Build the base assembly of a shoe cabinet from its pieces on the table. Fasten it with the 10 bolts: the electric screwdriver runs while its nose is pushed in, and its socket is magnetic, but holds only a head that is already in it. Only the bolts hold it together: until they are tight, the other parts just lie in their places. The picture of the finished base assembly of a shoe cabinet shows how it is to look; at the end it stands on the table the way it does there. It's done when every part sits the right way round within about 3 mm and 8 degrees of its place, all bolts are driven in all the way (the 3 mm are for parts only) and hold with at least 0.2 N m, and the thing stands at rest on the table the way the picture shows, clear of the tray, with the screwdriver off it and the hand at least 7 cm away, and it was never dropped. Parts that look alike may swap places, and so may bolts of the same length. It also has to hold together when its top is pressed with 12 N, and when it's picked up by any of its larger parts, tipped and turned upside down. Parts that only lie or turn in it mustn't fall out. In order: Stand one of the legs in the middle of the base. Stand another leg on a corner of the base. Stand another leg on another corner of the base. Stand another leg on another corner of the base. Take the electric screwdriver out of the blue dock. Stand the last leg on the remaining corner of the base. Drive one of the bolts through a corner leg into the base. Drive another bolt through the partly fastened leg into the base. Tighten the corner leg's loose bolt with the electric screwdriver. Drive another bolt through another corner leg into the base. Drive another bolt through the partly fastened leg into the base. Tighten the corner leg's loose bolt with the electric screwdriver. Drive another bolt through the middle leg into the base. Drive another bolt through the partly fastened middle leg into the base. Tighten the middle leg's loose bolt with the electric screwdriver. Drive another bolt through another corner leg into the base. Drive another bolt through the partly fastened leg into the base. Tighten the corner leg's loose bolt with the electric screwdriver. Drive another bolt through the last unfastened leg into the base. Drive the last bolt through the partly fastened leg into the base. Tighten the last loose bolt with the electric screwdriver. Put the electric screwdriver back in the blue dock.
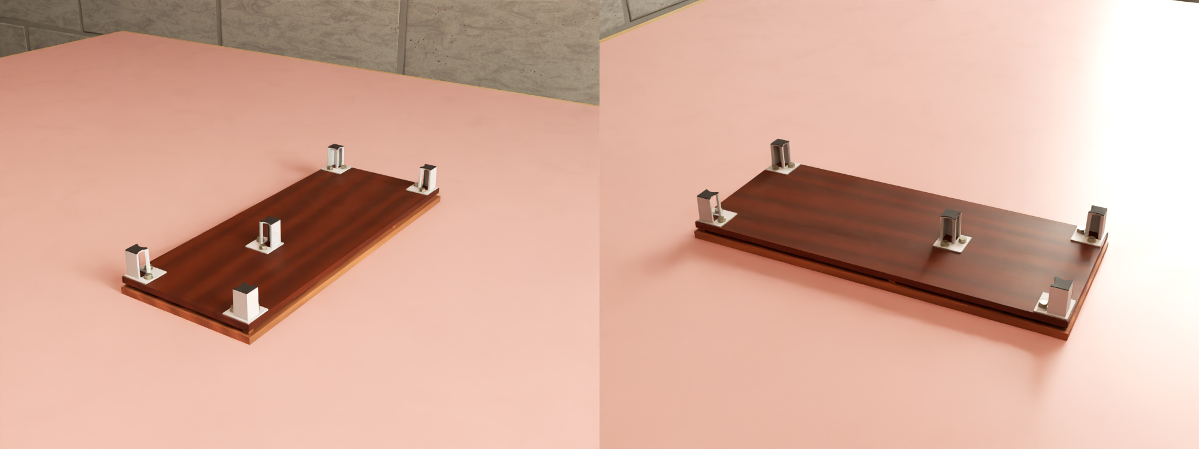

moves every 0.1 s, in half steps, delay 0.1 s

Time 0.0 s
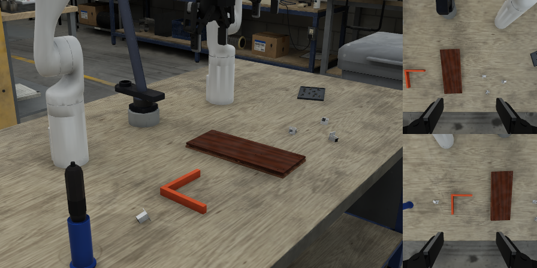C522 R510561518498600502563500578085e431469529 L548553593501600502561498579085e531467668

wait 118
R499500498500500500460 L500502500500500500460
R495506494503506497460 L507510502500500500460
R490514485506516495460 L514522504500500500460
R479528468512528490464 L525542508500500500464
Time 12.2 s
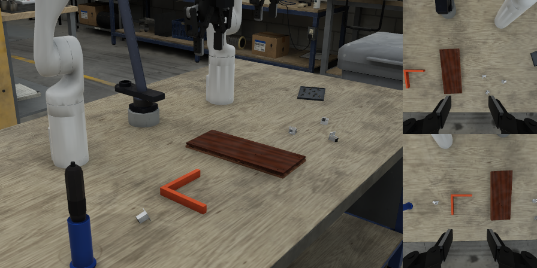C522 R509563517500600504567497574041e430469529 L550556594502600502561498579044e532467668

R466540455518540488500 L536562512
R455554441524552485500 L544582516
R452564434530560483500 L547594516
R447568432533564481500 L547600516
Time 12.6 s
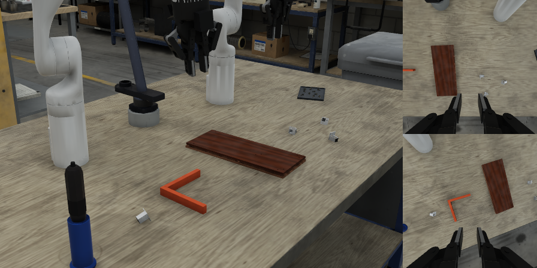C522 R501573505514597518587480544025e424468530 L558572597501600502561498579030e535468665

R447572435535566482500 L545602518
R447574438537564485500 L542604517
R445576442540562486500 L542604517
R445576444541560487500 L541606516
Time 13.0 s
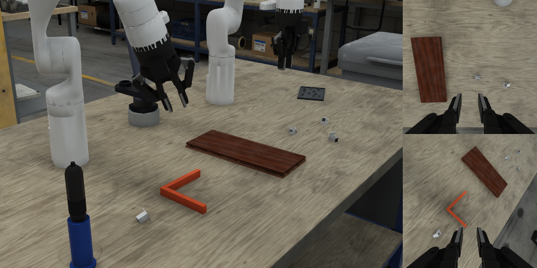C522 R490589492536588531593465493025e420471519 L567594600501600502561498579030e544470659

R444578447542558489500 L537606514
R447580450545556489500 L532596510
R448580452548554489500 L526582507
R448582455549550491500 L519560505
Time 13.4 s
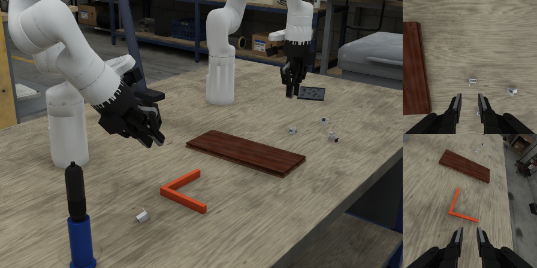C522 R479605481557572539578469445025e411482493 L574615602501600502561498579030e556476649

R446584456549548491500 L513540503
R451584462549544491500 L507518499
R460580466546540491500
R473570476536530494500
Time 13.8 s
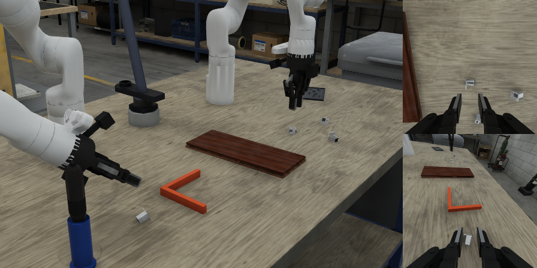C522 R469623473574553541553490416025e396505470 L576620603501600502561498580030e560478646

R483558485525520495500
R496538495513510497500
R502524499
R504508499500502500500
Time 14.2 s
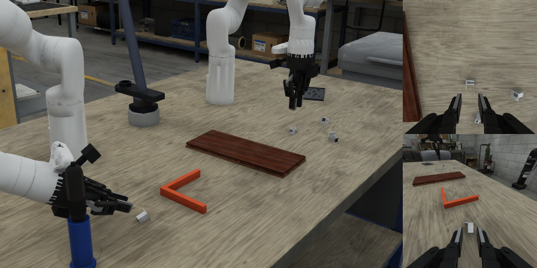C522 R467632471579547540545500411025e390517462 L576620603502600502561498580030e559478646

R501502502
hold
hold
hold
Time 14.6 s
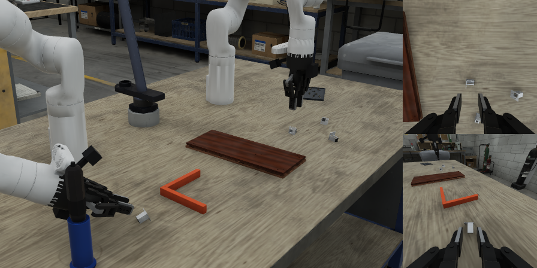C522 R467632471579547539544500410025e390518462 L576620603502600502561498580030e559478646

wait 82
R502502499
R507506502
R513514507
R518518509
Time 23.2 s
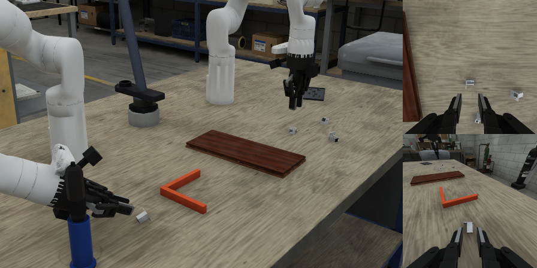C522 R468633471579547539544500410025e390519461 L576620603502600502561498580030e559478646

R516522507
R516520507
R513518507
R509512505
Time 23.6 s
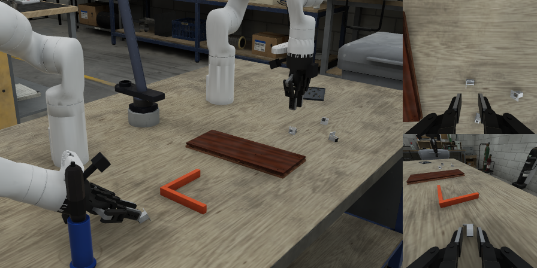C522 R471637473579547539544500410025e391522459 L576620603502600502561498580030e559478646

R505510503500500500475
hold
hold
R500500500
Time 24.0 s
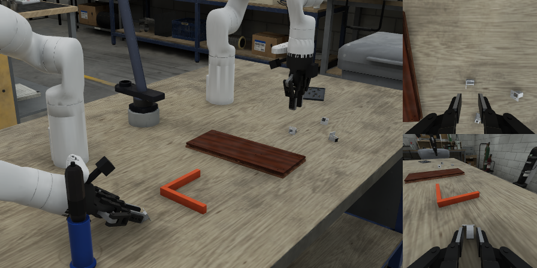C522 R472639473579547539545500410012e391524458 L576620603502600502561498580030e559478646

hold
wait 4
R500498500
R500494500
R500488500
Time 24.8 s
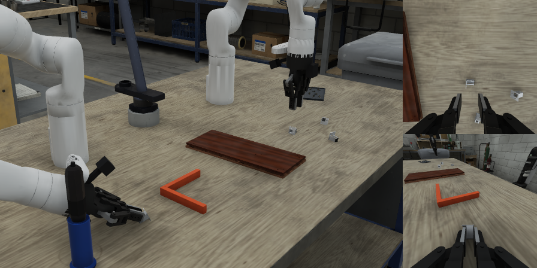C522 R472639474579547539544500410011e391523459 L576620603502600502561498580030e559478646

R500486500
R500490500
hold
hold
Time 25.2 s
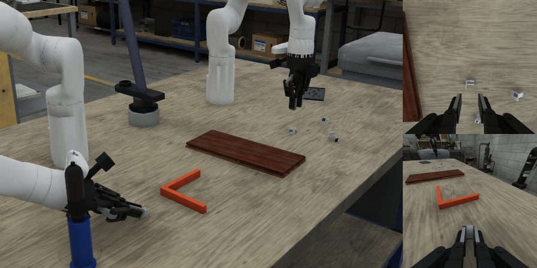C522 R472637474579547539544500410011e391521460 L576620603502600502561498580030e559478646

hold
Re415530515
hold
hold
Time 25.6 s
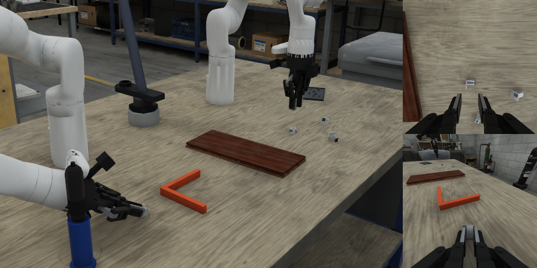C522 R472637474579546539544500410011e381525461 L576620603502600502561498580030e559478646

hold
R500500500
R500500500 L500500500
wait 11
R501498502 L501500502498496501495
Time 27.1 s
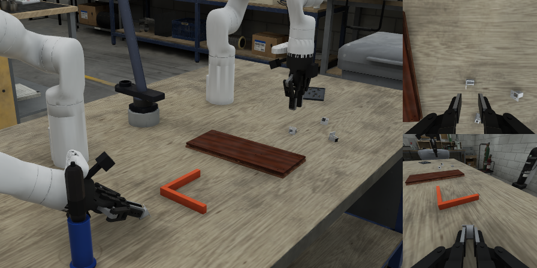C522 R473637473579547539544500410011e381525461 L576620603502600502561498580030e559478646

R501492504501498502500 L503502503497488505500
R499484518502494506500 L504502505492474512500
R501480543506484511500 L506504508485458520500
R500480570509472518500 L509506511483444527500
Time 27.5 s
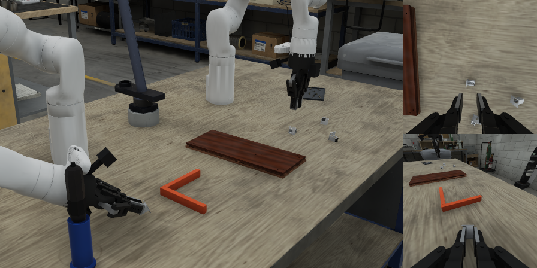C522 R473634478575549544549504413011e385521462 L576621604494600495545507589025e563478651

R496482593511462527500 L513510513482434535500e560516555
R487486605512454534500 L513510513481430541500
R477488609512450537500 L514512514485428545500
R464490599507448541500 L513512513489430553500
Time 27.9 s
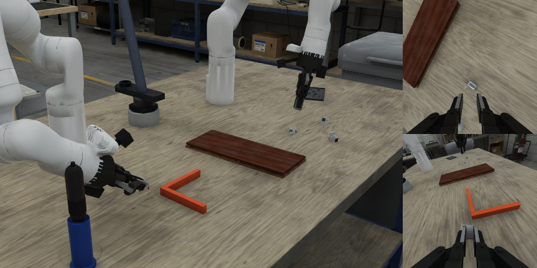C522 R469631499547557567570523432011e408509464 L577623606474594477493522597025e576482663

R456490585501448543500 L514514511491430556500
R449490564497448544500 L513514510495434558500
R444490548493450542500 L509518508498440558500
R444492533486450540500 L507522505499450552500
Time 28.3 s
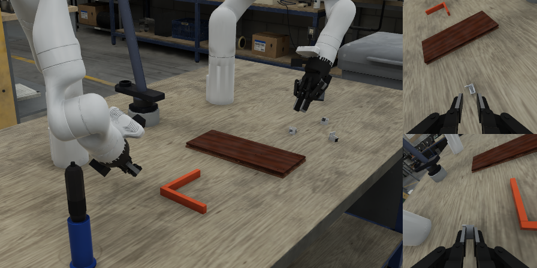C522 R458629514502566575579545459011e434501472 L579625608455578457442511581025e594495675

R447492517482450538500e613470566 L501524502500464541500
R453492499478450536500 L499524498501478527500
R459490484474452531500 L497520497501488514500
R470490473469452528500 L497514497
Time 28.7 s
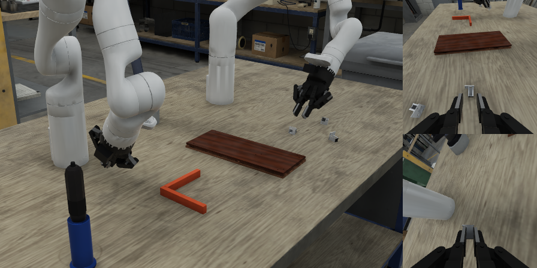C522 R447628515461571558577560478011e454495485 L579629607448568448427496568025e604505679

R481492464465452523500 L499506498
R496492457464452519500
R511492450462452513500
R527492447461452509500
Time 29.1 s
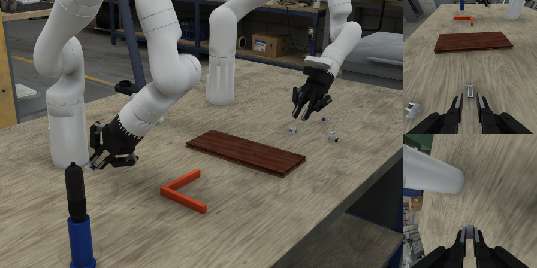C522 R445626505437575522574566487011e468492502 L579630607448568448427496568025e604506679

R542492448460452504500
R558494451460452499500
R576494457462452492500
R589494467463452486500
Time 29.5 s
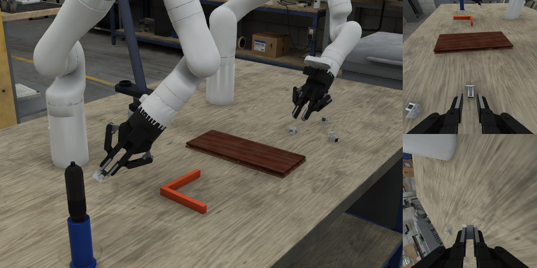C522 R457624494437575480577563494011e478490519 L579630607448568448427496568025e604506679

R603494478465452482500
R613496493468452480500e527498599
R623498509473452476500
R628500528477452472500
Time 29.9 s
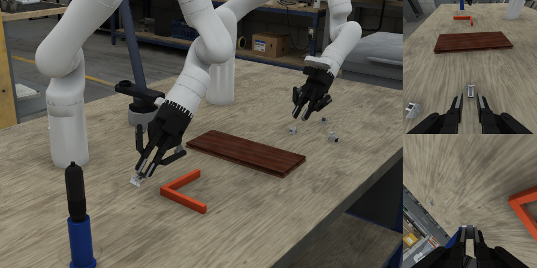C522 R480623491461574445585552508011e483490538 L579630607448568448427496568025e604506679

R629502545482452471500
R626506560486452470500
R622508574490454469500
R612508584493456469500
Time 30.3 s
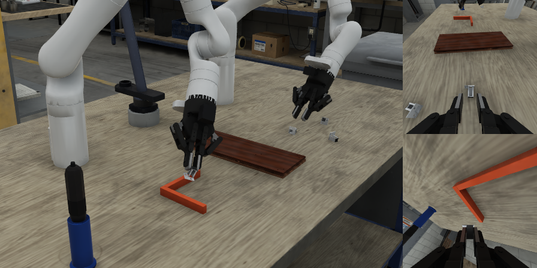C522 R507624503497572430588535532011e485491556 L579630607448568448427496568025e604506679

R601508593496460473500
R588510599500462474500
R577508605504462476500
R566510606506464479500
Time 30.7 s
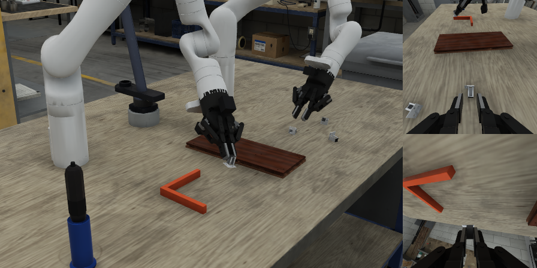C522 R526625523529569433581520555011e485494570 L579630607448568448427496568025e604506679

R558512607508466481500
R552516605508468481500e498520555
R545520603507470484500
R536526592507474487500
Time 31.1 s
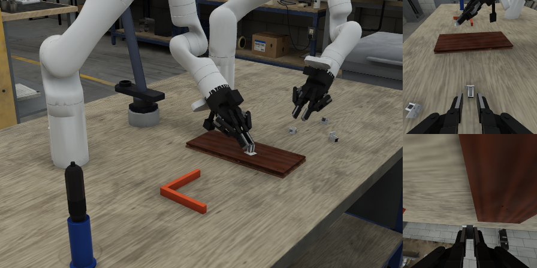C522 R538628545551567446568507573011e485498581 L579630607448568448427496568025e604506679

R526530574507480489500
R515530547505486493500
R506526523
R501518504
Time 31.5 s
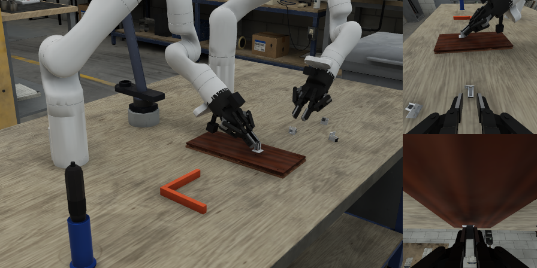C522 R541633556559565453561501579011e488504586 L579630607448568448427496568025e604506679

R500510500
R500504497
R500502500
hold
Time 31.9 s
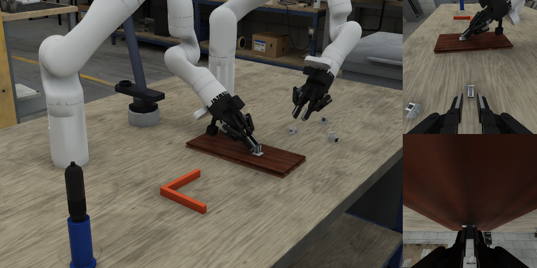C522 R541635556560566454561501579011e490505587 L579630607448568448427496568025e604506680

hold
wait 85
L499502498
R501500502 L495508497498502501500
R503498503 L491516495498506501500
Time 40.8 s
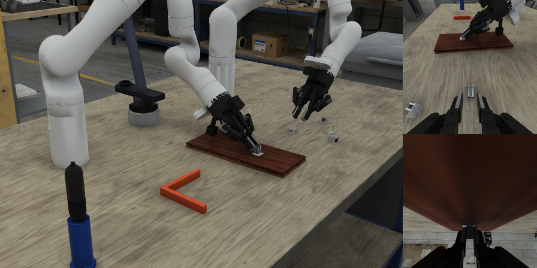C522 R542635556560566454561501579011e489505587 L578631607448567448427496568025e605507679

R501500504 L491522492
L491524489
R500504503 L490522490
R500504500 L492518493
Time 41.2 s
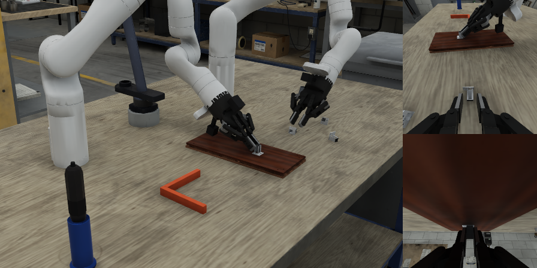C522 R542635557560566454561501579011e489505587 L576636605446567449428496570025e608511678

R500504500 L495514497
L496510495500500500475
hold
hold
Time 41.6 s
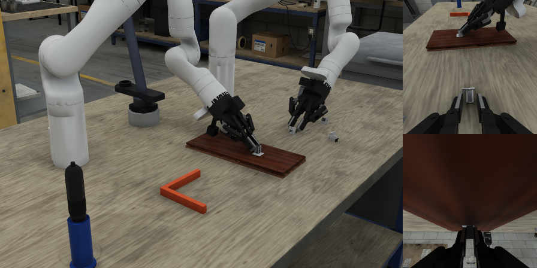C522 R542635557560565453561501579011e490505587 L575638604446567449429496570017e610513677

hold
hold
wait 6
L500498500
L500494500
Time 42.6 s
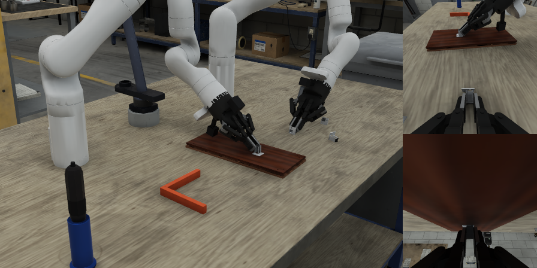C522 R542635557560565453561501579011e490506587 L575638604446567449428496570012e610513677

L500488500
L498486501
L500490500
hold
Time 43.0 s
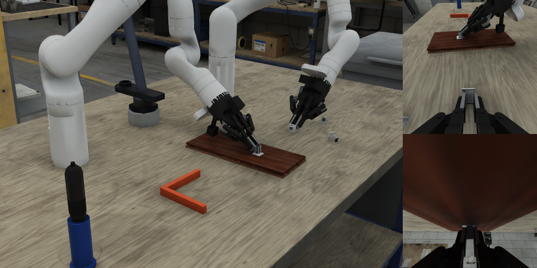C522 R542635557560565453561501579011e490506587 L575635604446567449428496570012e608511677

L500500500
hold
Re532508451 Le522544585
hold
hold
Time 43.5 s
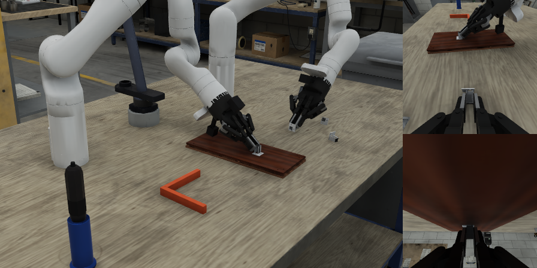C522 R542635557560565453561501579011e493506582 L575636604446567449429495570012e611516686

hold
hold
hold
hold
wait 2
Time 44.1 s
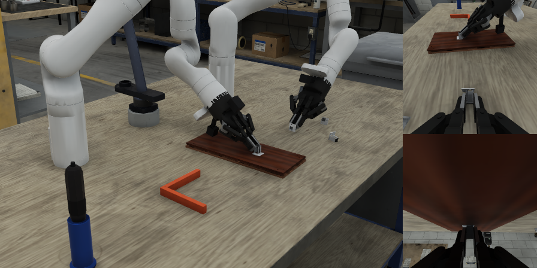C522 R542635557560565453561501579011e494506581 L575635604446567449428496570012e611516688

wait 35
R500502500500500500515
hold
hold
hold
hold
hold
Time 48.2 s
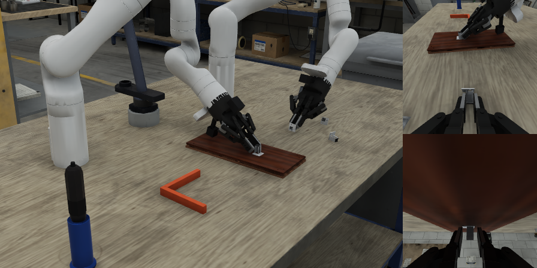C522 R542636557560565453561501579027e494507581 L575635604446567449428496570012e611516688

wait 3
R498498501
R496490501
R490478503503502500500
R484464503509504498503
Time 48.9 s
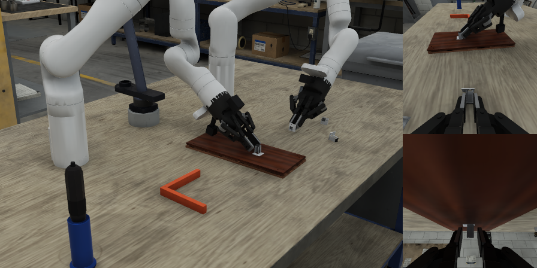C522 R541633557560566454561500579027e492504581 L575635604446567449428496570012e611516688

R475448497515510496503
R465434485525516495503
R457426476536522494495
R451422462544528490500 L500498500502500499500
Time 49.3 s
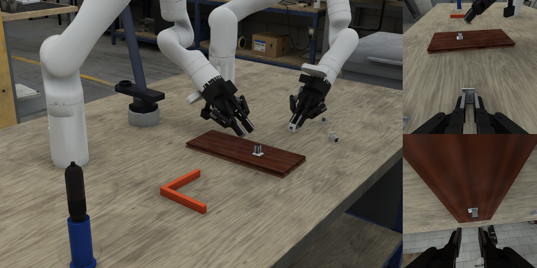C522 R534620555558571459569485571030e479488569 L575635604446567449428496570012e611516688

R450422461546532491500 L497492500504500499500
R452428459543532493506 L489484496509502498500
R457438466539528497515 L472476491519504495500
R461450467533524499500 L462474487529506492500
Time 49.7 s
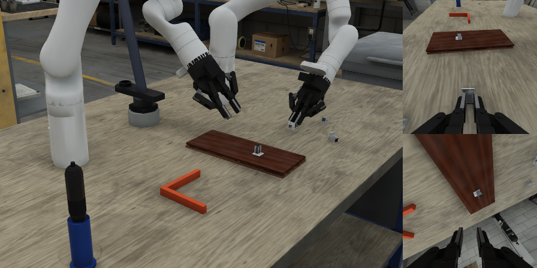C522 R523605547554578470580462546025e451472551 L573632603447571454429492570012e607509682

R466456471529522497500 L456476484534504488500
R471462474524520498483 L456482487536504487500
R477470478520518499500 L455484485533504486500
R481476482517514502500 L457484486533504486500
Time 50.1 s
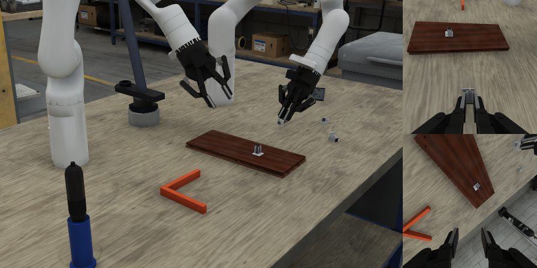C522 R517597542552582477585454526030e430467546 L563628600452584475430481569012e590493659

R482478484514512501500 L457488488530504486500
R485478484513512500500 L460490489529504485500
R484482487513512500500 L461492490526502484500
R484484487513510500500 L466492489524502485500
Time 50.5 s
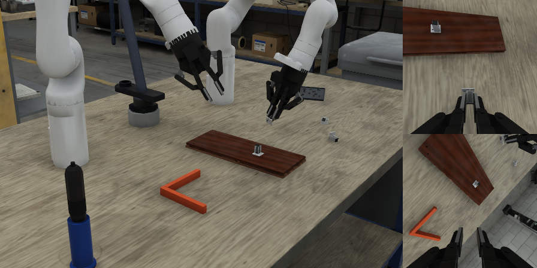C522 R513593538550584481586452514025e419467546 L554626598461592494429474566012e573486643

R486484486511510501500 L467494491523502487500
R486484486511510501500 L465494492521504485500
R486484486511510501500 L464496493519502485500
R482484484511510501500 L467496494519502485500
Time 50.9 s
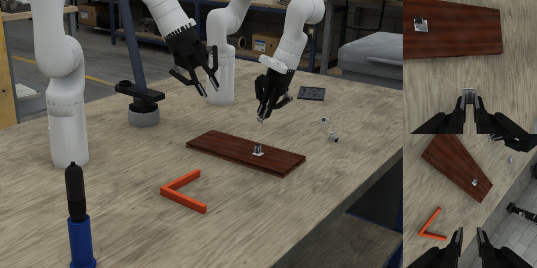C522 R510589535549586484587451504025e411467548 L547625596471595509427472562012e559484632

R480484485513512503500 L468496495519502485500
R479480484514514501500 L464496493522502482500
R476476480517516502500 L458498493524502478500
R471472474520518502500e459506513 L454500494525504474500
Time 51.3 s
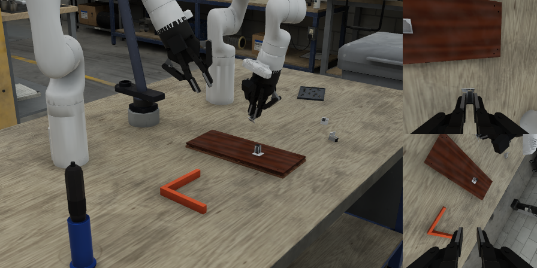C522 R505585532547588489587452490025e403468549 L539624595483595524424471558012e547484623

R463468471524524504500 L451500493524504473500
R452464459529530507500 L445500493524502470500
R440458448533536509500 L442502495526502466500
R431458443537540511500 L438504496527504460500
